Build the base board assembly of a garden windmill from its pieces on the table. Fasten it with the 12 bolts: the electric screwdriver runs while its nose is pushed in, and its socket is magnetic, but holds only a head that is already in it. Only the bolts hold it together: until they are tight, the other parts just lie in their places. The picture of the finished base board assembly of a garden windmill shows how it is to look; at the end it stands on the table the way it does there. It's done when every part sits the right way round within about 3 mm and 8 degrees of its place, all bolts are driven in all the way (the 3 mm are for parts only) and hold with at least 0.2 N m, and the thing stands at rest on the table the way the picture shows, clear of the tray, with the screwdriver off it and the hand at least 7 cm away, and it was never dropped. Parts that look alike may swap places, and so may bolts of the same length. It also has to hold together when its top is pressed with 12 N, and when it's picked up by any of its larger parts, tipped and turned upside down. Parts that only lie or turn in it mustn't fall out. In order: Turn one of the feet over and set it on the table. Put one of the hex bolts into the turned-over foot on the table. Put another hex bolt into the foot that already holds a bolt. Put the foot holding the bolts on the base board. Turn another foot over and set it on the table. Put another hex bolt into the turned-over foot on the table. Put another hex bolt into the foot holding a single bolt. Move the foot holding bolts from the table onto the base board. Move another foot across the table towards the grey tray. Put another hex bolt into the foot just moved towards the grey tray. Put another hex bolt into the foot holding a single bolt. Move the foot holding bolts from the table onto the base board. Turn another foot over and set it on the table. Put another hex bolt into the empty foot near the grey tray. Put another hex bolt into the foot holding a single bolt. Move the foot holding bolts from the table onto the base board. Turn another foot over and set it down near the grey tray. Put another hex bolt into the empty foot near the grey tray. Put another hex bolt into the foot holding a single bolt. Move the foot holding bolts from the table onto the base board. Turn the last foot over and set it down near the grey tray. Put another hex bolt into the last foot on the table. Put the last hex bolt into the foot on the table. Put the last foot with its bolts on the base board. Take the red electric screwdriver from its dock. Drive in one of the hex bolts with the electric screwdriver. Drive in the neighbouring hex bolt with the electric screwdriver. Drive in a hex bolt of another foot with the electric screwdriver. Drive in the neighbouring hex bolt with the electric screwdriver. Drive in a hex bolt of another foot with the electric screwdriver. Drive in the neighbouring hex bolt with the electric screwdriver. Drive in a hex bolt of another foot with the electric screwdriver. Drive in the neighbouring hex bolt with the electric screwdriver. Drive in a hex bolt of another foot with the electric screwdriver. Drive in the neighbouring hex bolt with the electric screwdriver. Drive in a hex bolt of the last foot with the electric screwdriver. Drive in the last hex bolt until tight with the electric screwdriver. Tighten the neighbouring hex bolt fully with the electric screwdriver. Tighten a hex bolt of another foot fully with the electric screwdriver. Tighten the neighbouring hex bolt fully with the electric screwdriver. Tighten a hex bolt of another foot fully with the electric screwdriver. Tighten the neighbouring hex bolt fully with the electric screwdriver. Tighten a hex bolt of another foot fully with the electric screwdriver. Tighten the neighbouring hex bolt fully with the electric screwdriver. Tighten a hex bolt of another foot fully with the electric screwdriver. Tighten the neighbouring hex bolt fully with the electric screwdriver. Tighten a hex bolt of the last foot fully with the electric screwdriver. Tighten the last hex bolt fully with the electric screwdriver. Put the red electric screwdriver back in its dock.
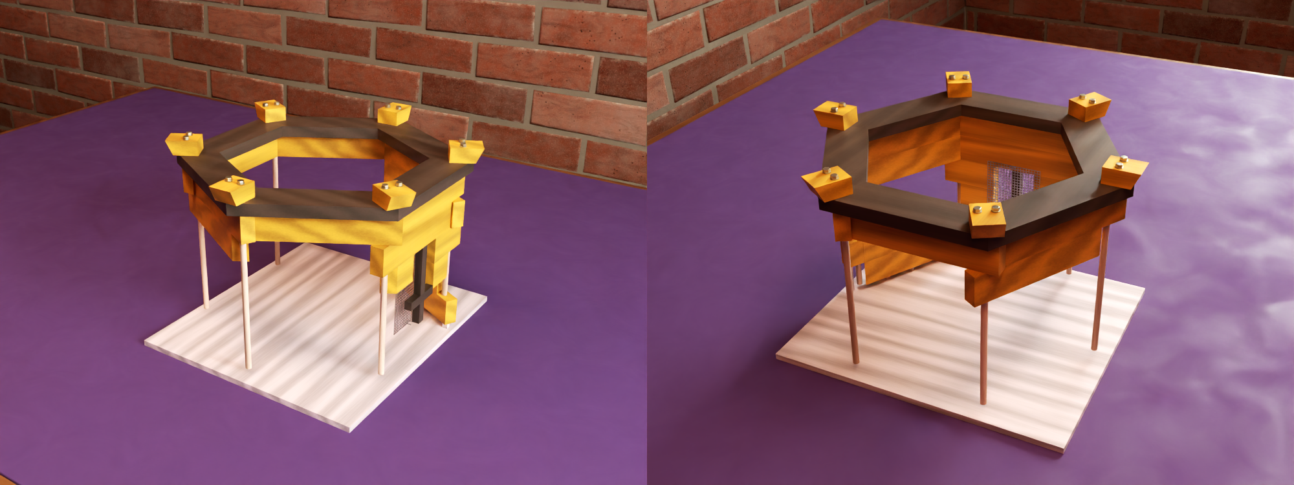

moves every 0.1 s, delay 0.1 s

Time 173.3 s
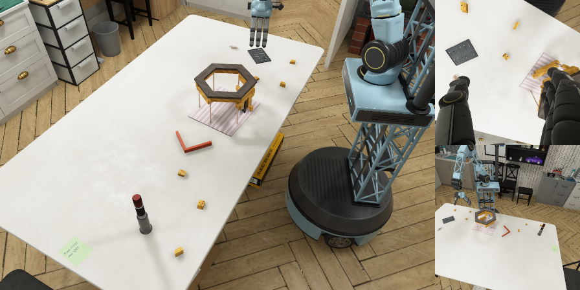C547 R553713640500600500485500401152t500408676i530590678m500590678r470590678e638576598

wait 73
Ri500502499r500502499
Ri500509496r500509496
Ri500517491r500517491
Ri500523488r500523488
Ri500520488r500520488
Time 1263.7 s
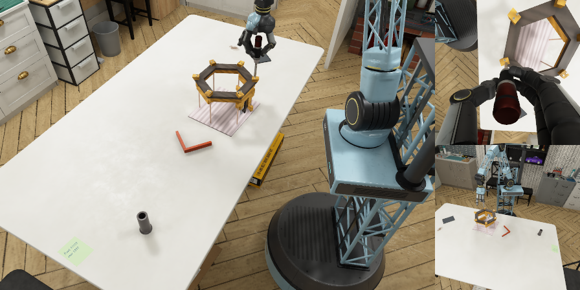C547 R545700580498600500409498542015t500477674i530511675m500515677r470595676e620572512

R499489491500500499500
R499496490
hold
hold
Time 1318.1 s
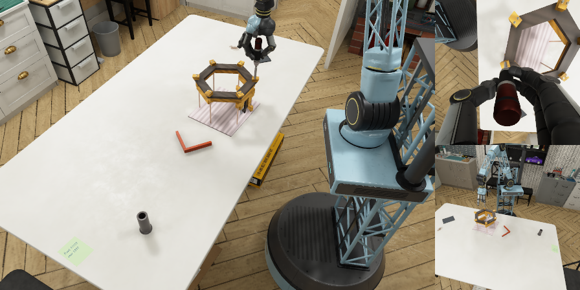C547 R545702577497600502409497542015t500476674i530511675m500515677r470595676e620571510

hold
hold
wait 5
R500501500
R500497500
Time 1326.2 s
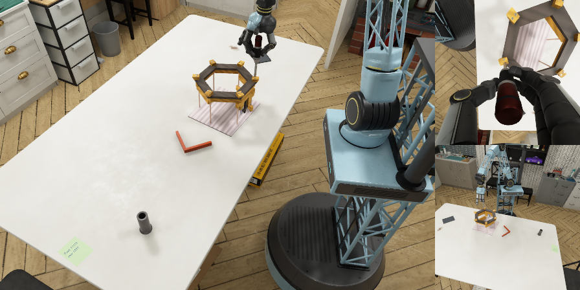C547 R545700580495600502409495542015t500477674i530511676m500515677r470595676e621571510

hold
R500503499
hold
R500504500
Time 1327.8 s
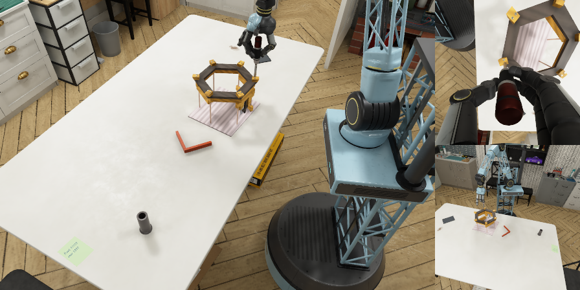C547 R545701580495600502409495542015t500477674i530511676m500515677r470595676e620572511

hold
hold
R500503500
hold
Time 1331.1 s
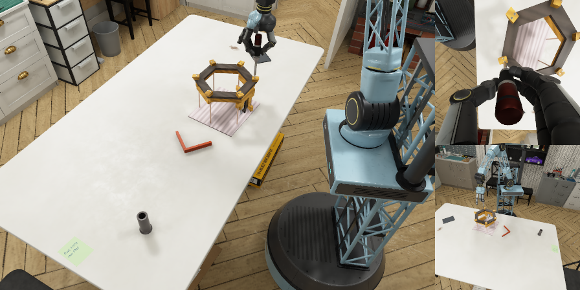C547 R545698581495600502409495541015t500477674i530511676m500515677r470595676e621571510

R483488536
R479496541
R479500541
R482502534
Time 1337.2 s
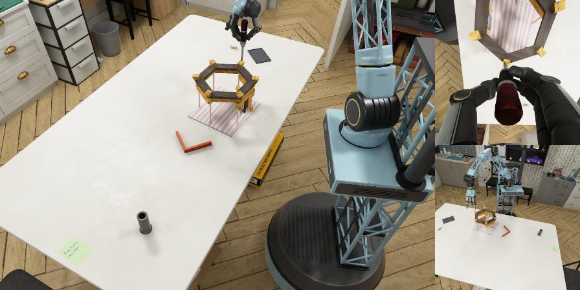C547 R532697608495600502409494542015t500477674i530511675m500515677r470595676e614583533

R500504500
R500503500500500499500
R500502500
R500502500
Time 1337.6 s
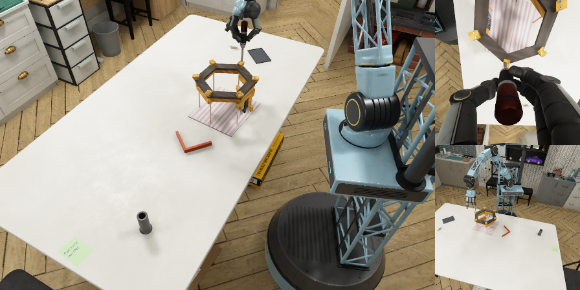C547 R532699608495600502409495542015t500477674i530511675m500515677r470595676e613584534

R500502500e503502503
R500502499
R500502500
R501502500
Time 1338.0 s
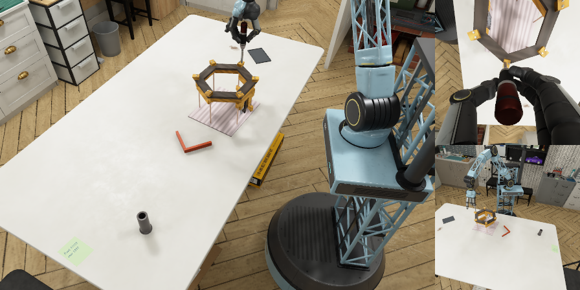C547 R532700608496600502409495542015t500477674i530511675m500515677r470595676e614585535

R500502500
R500502500
R500501500
hold
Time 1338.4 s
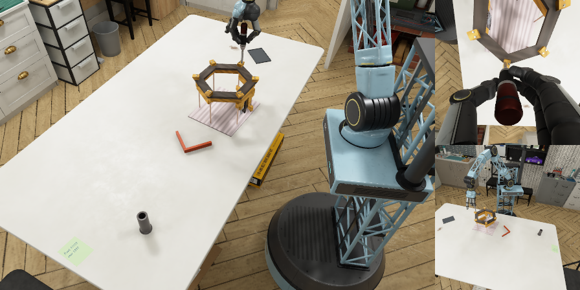C547 R532701608496600502409495542015t500477674i530511675m500514677r470595676e613585535

R500502500
hold
hold
R500502500
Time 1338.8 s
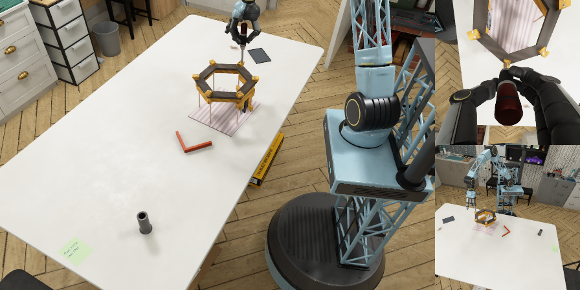C547 R532701608496600502409495542015t500477674i530511675m500514677r470595676e613585535

hold
R500503500
hold
hold
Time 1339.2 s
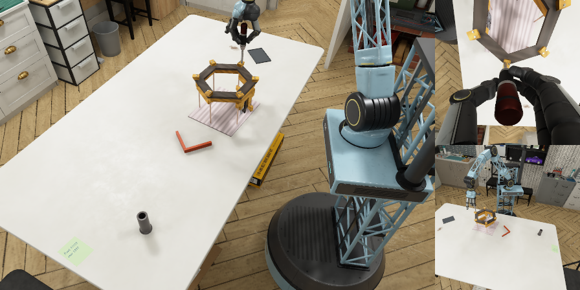C547 R532701608496600502409495542014t500477674i530511675m500514677r470595676e613585535

hold
R500503500
hold
R500503500
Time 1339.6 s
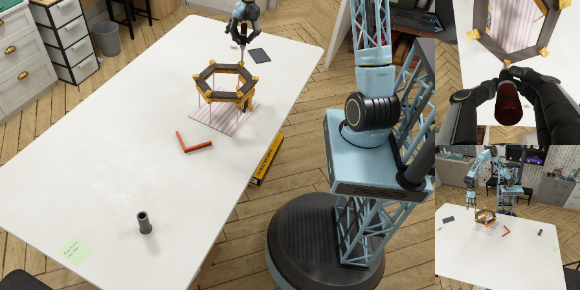C547 R532701608496600502409495542014t500477674i530511675m500514677r470595676e613585535

R500503500
hold
R500503500
hold
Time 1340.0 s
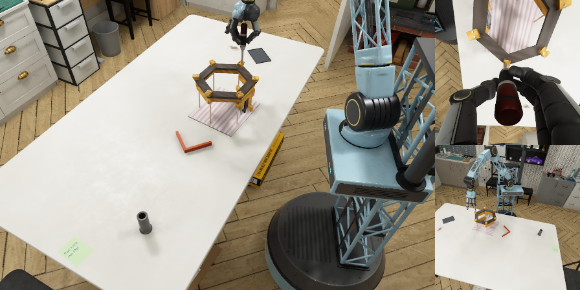C547 R532701608496600502409495542014t500477674i530511675m500514677r470595676e613585536

R500503500
hold
R500503500
hold
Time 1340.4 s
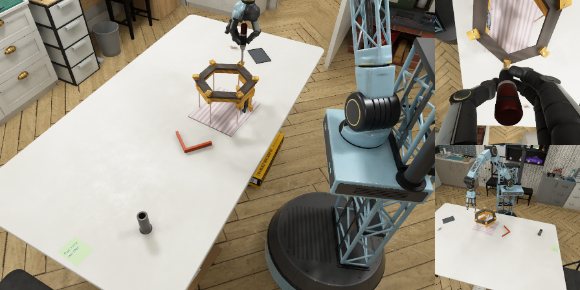C547 R532702608496600502409495542014t500477674i530511675m500514677r470595676e613585536

R500503500
Rt500519493
Ri500487494
hold
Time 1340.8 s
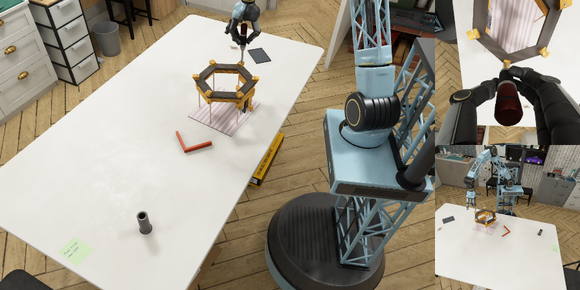C547 R532702608496600502409495541014t500477674i530511675m500514677r470595676e613585536

R500503500
hold
hold
R500504500
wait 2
R500503499
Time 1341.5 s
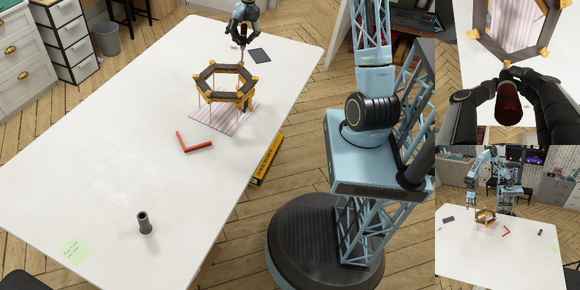C547 R532702608496600502409495542014t500477674i530511675m500514677r470595676e613585536

hold
hold
hold
hold
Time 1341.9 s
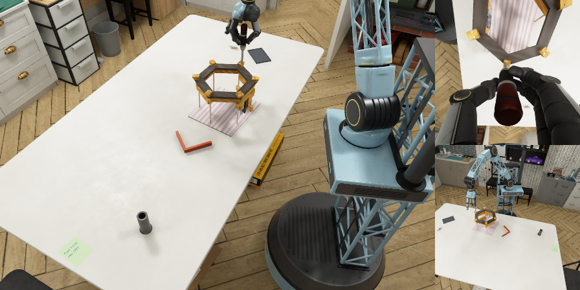C547 R532702608496600502409495542014t500477674i530511675m500514677r470595676e613585536

R500503500
hold
hold
hold
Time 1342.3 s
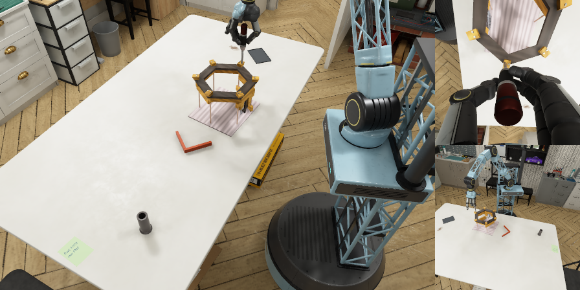C547 R532702608496600502409495542014t500477674i530511675m500514677r470595676e613585536

hold
hold
hold
hold
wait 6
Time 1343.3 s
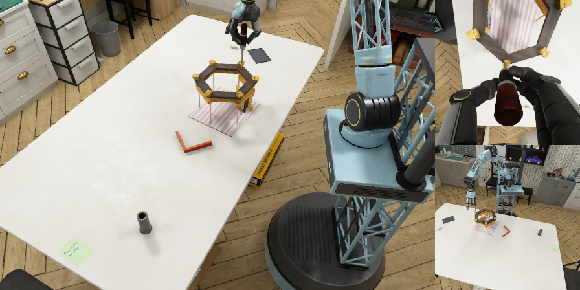C547 R532702608496600502409495542014t500477674i530511675m500514677r470595676e613585536

hold
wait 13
R500502500
R500498500
R500494500
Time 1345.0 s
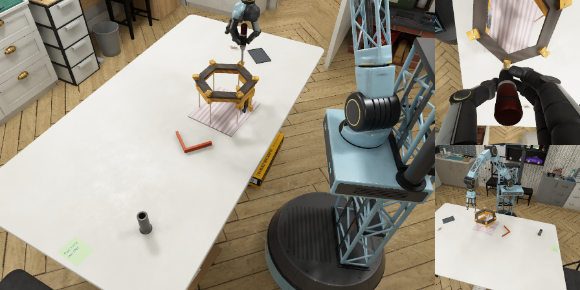C547 R532702608496600502409495542014t500477674i530511675m500514677r470595676e613585536

R499489500
R496485502t500520492m500482492
R492488504
R491496505
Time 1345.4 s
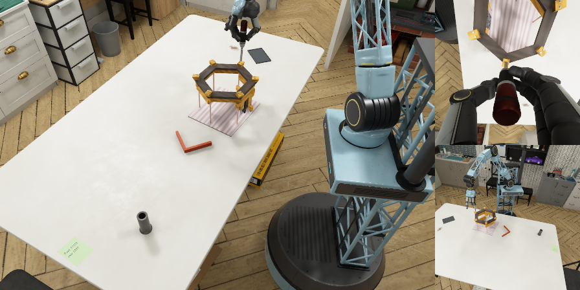C547 R531697608496600502409495541015t500476675i530511675m500514677r470595676e613584534

R494500504
hold
hold
hold
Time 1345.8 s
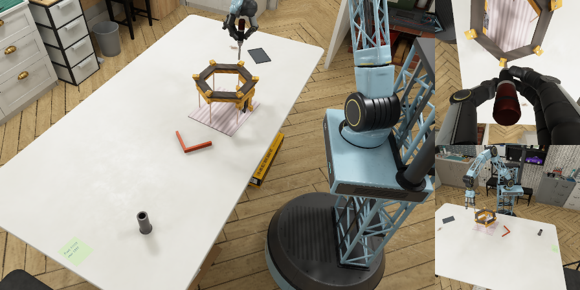C547 R529697610496600502409495542015t500476675i530511675m500514677r470595676e612586536

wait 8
Ri500487495
hold
hold
Ri500487494
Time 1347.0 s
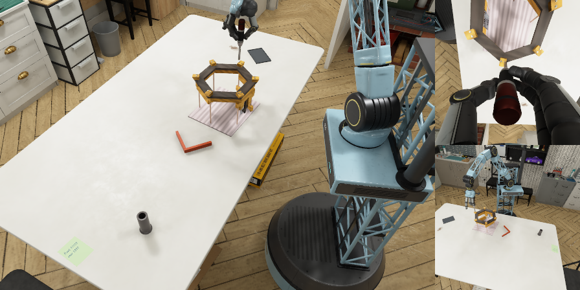C547 R529697610496600502409495542015t500476675i530511676m500514677r470595676e612586536

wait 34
Rm500483493
hold
hold
hold
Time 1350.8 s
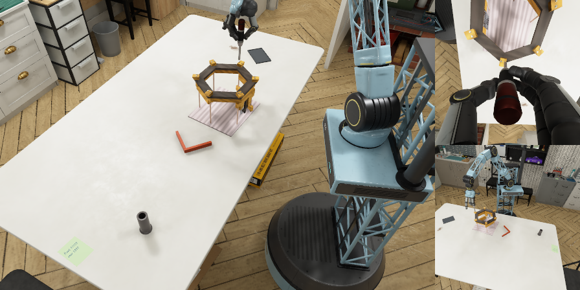C547 R529697610496600502409495542015t500476675i530511676m500514677r470595676e612586536

R501500500
R501501500499500500500
R501502500
R500502500499500499500
R500502500
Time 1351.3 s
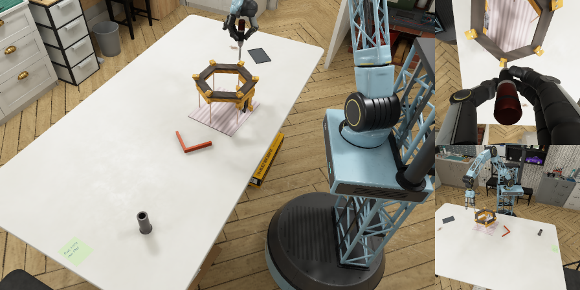C547 R529698610496600501409495542015t500476675i530511676m500514677r470595676e612586536

R500502500
R500502500
R500502500
R500502500
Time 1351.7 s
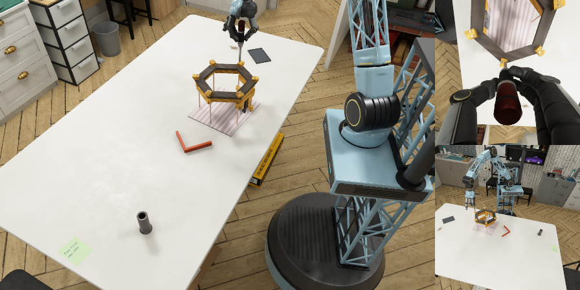C547 R529699610497600501409496542015t500476675i530511676m500514677r470595676e611587537

R500502500
R500502499
R500502499
hold
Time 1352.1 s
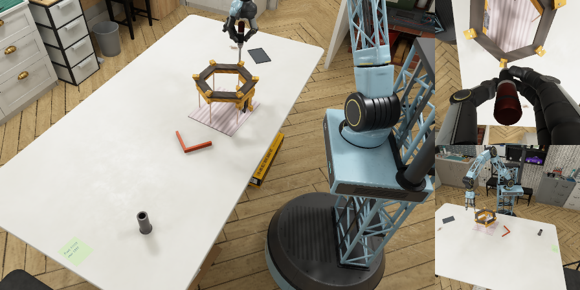C547 R529700610496600501409496542015t500476674i530511676m500514677r470595676e611587537

R501503500
hold
hold
R500503500
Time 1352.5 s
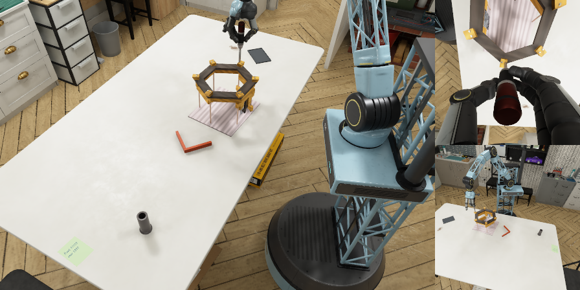C547 R529700610496600501409496542015t500476674i530511675m500514677r470595676e611587537

hold
R500504500
hold
hold
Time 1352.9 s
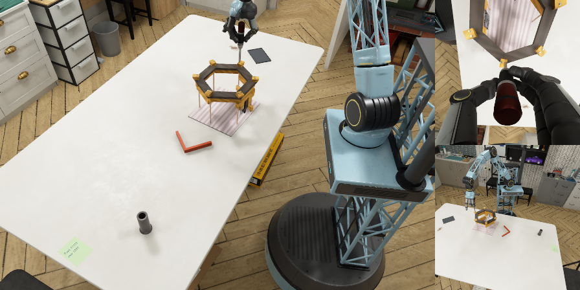C547 R529701610496600501409496542015t500476674i530511675m500514677r470595676e611587538

R501502499
hold
hold
R500503500
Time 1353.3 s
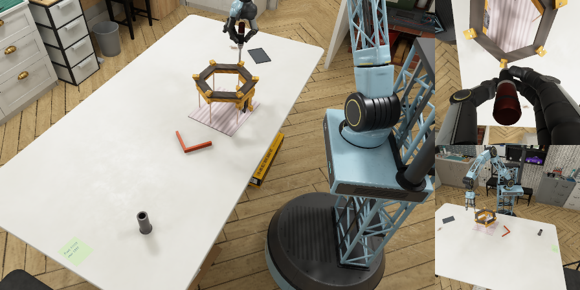C547 R529701610496600501409496542015t500476674i530511675m500514677r470595676e611587538

hold
hold
hold
R500503499
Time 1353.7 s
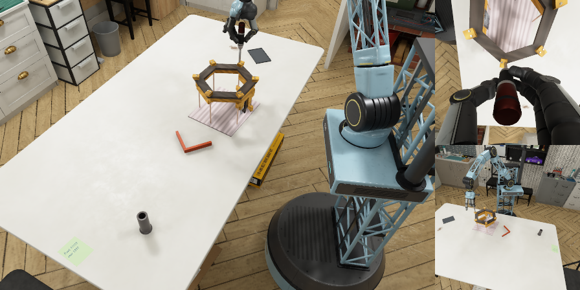C547 R529701610496600501409496542015t500476674i530511675m500514677r470595676e611587538

hold
R500503500
R500503500
hold
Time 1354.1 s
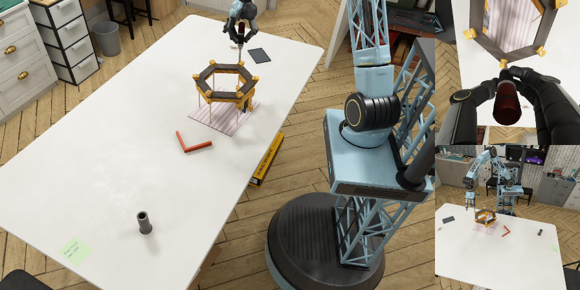C547 R529701610496600501409496542015t500476674i530511675m500514677r470595676e611587538

hold
hold
hold
R500503500
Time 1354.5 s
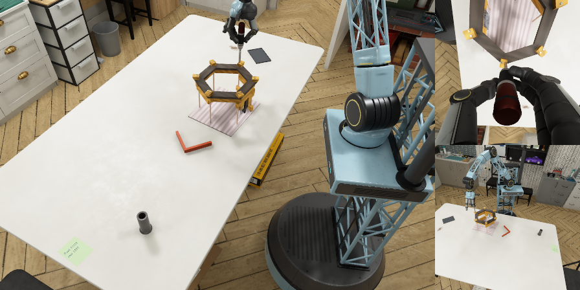C547 R529701610496600501409496542015t500476674i530511675m500514677r470595676e611587538

hold
R501504500
hold
hold
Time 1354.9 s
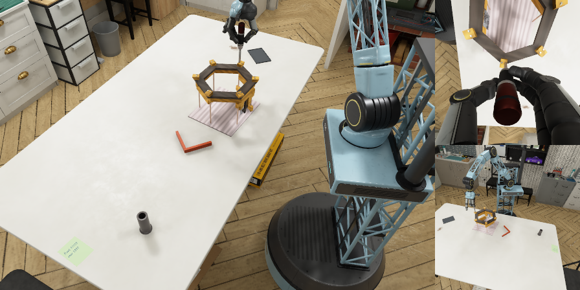C547 R529701610496600501409496542015t500476674i530511675m500514677r470595676e611587538

R500503499
hold
R500503500t500520491
hold
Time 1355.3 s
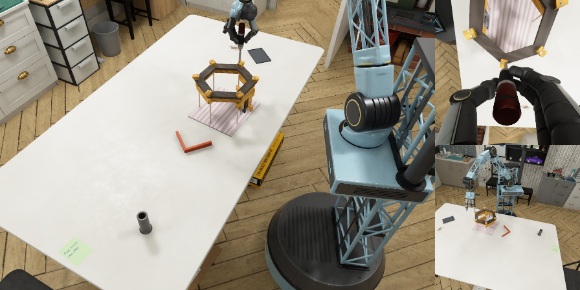C547 R529702610496600501409496542015t500476674i530511675m500514677r470595676e611587538

hold
R500503500t500520492
hold
hold
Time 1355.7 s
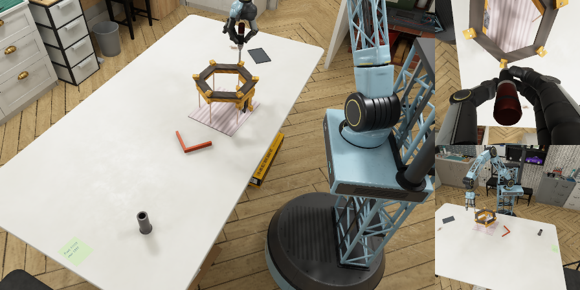C547 R529702610496600501409496541014t500477674i530511675m500514677r470595676e611587538

hold
hold
hold
hold
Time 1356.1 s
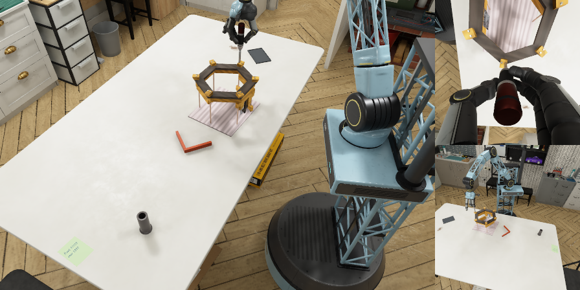C547 R529702610496600501409496542014t500477674i530511675m500514677r470595676e611587538

hold
hold
hold
hold
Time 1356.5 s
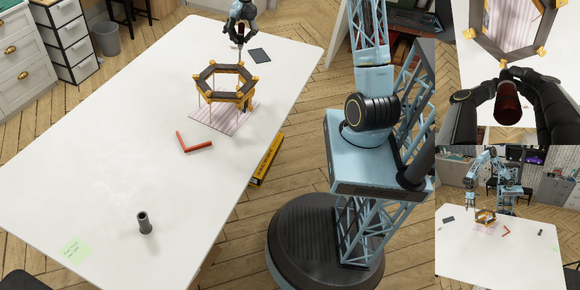C547 R529702610496600501409496542014t500477674i530511675m500514677r470595676e611587538

hold
hold
hold
hold
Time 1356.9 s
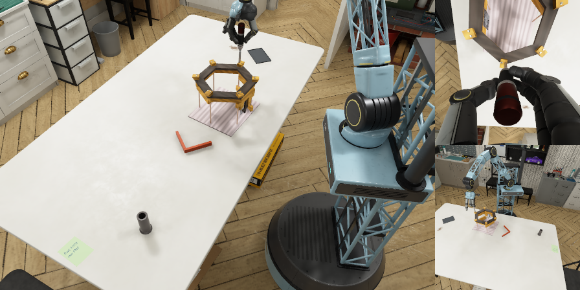C547 R529702610496600501409496542014t500477674i530511675m500514677r470595676e611587538

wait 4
R500501500
R500496500
R498490499
R491483499
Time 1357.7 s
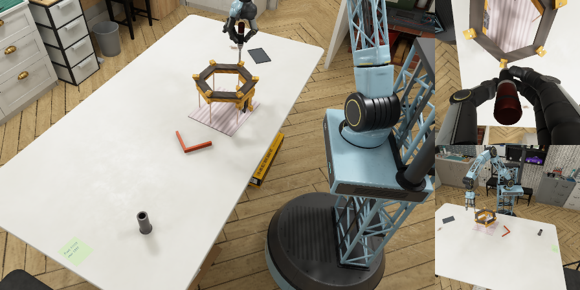C547 R529701610496600501409496542015t500477674i530511675m500514677r470595676e611587538

R481479500e493502502
R467485502
R458493503
R453499502
